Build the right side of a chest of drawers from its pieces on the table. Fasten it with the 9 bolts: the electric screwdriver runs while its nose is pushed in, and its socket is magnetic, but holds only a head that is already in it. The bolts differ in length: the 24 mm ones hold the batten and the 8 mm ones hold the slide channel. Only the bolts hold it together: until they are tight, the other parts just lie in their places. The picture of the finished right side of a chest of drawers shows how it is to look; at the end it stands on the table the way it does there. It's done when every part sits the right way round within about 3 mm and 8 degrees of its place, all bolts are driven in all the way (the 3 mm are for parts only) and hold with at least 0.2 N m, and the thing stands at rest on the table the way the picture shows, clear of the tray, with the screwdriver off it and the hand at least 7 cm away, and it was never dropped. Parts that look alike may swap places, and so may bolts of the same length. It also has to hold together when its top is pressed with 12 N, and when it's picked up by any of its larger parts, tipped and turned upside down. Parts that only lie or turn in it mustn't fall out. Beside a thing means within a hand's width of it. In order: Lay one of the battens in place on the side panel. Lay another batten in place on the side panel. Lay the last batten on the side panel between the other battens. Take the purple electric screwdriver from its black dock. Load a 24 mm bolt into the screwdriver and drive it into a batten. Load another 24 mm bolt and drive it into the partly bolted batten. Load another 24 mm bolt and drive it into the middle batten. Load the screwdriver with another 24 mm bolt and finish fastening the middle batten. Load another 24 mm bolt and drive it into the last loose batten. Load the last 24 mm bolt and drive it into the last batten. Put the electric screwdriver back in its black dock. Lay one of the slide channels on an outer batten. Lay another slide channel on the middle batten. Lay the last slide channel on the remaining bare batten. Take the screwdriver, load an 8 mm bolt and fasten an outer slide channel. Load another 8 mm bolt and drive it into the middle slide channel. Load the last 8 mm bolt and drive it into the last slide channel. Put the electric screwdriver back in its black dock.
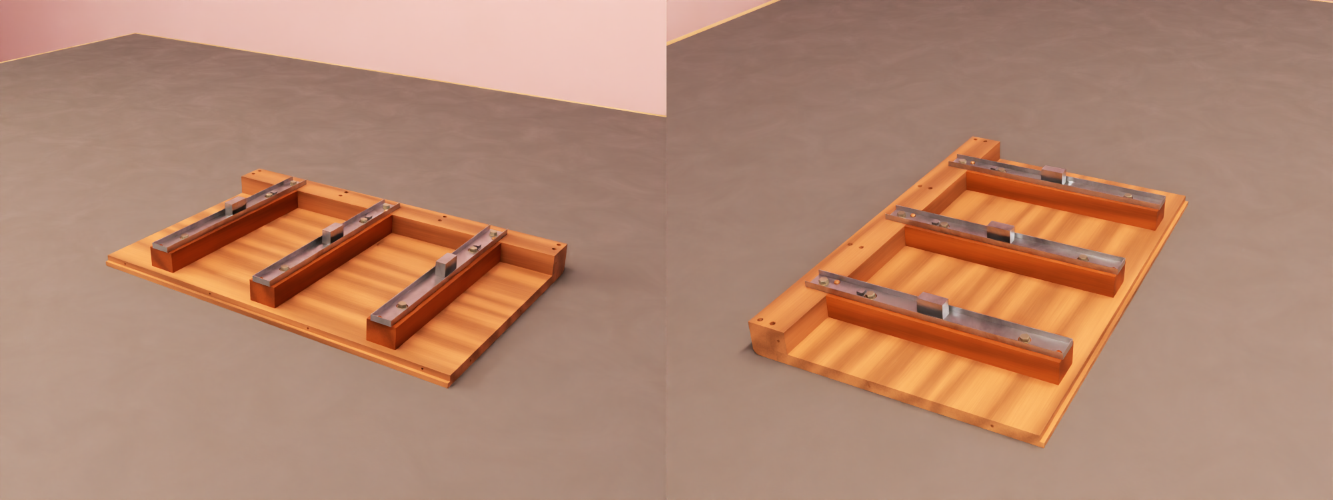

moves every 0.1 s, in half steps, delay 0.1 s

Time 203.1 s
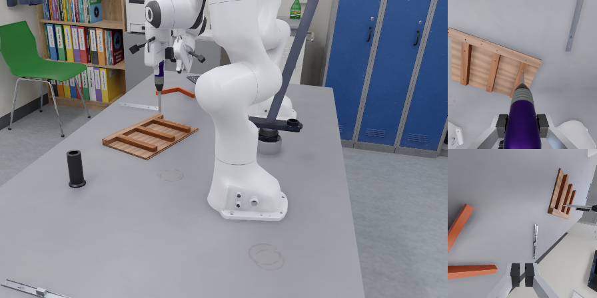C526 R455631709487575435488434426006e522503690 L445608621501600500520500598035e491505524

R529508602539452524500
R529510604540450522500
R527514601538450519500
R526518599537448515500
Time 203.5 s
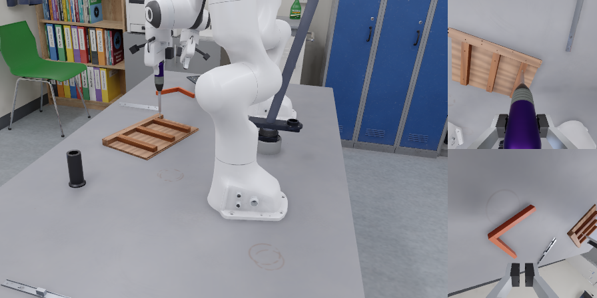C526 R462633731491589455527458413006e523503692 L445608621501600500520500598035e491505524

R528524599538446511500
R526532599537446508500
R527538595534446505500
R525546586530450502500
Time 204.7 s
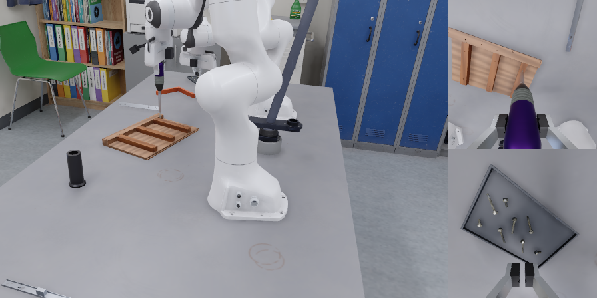C526 R473653772500600500588500453006e513515708 L445608621501600500520500598035e491505524

hold
hold
hold
hold
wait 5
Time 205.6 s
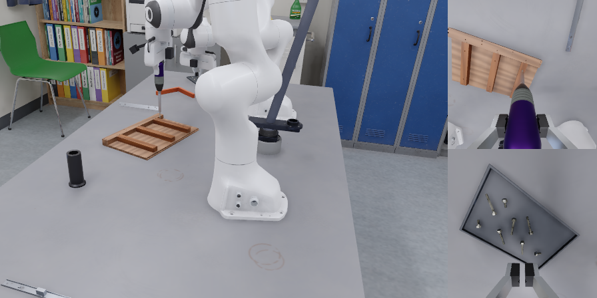C526 R473653772500600500588500453006e513515708 L445608621501600500520500598035e491505524

hold
hold
hold
hold
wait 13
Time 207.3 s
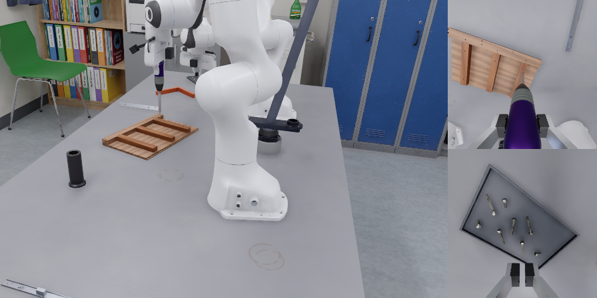C526 R473653772500600500588500453006e513515708 L445608621501600500520500598035e491505524

hold
hold
hold
hold
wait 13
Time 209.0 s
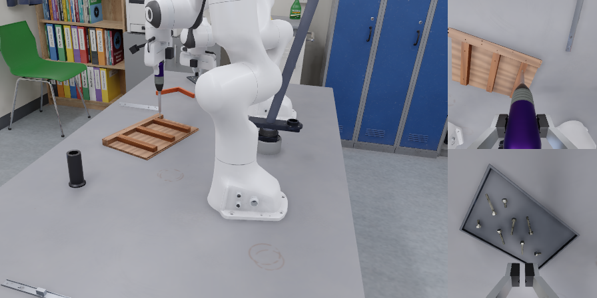C526 R473653772500600500588500453006e513515708 L445608621501600500520500598035e491505524

hold
hold
hold
hold
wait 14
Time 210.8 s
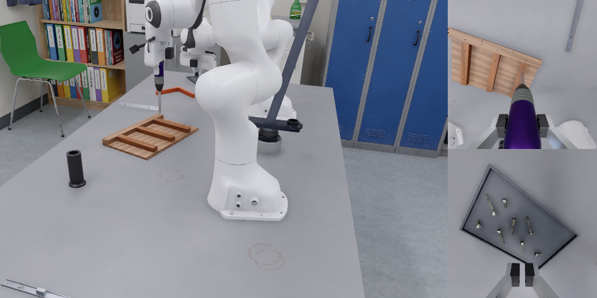C526 R473653772500600500588500453006e513515708 L445608621501600500520500598035e491505524

hold
hold
hold
hold
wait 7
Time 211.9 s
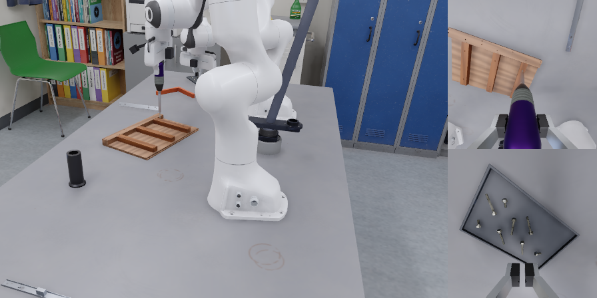C526 R473653772500600500588500453006e513515708 L445608621501600500520500598035e491505524

hold
hold
hold
hold
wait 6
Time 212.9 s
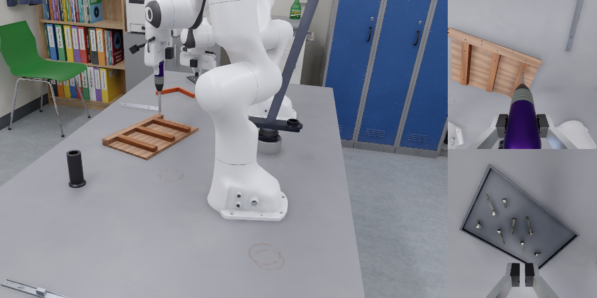C526 R473653772500600500588500453006e513515708 L445608621501600500520500598035e491505524

hold
hold
hold
hold
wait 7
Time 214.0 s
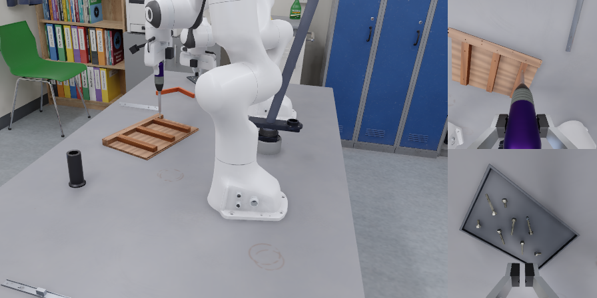C526 R473653772500600500588500453006e513515708 L445608621501600500520500598035e491505524

hold
hold
hold
hold
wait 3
